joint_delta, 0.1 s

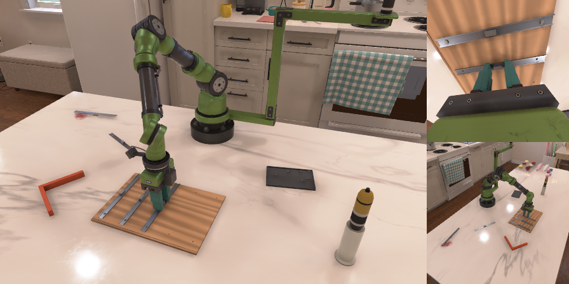R joints 34 45 46 102 -57 60 -74, 433 1 27, 0 -1 -100, -100 3 0, 30. Camera 988 351 632, -79 -28 -54, -33 95 -1

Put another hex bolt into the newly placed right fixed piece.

R502494504500504506496500
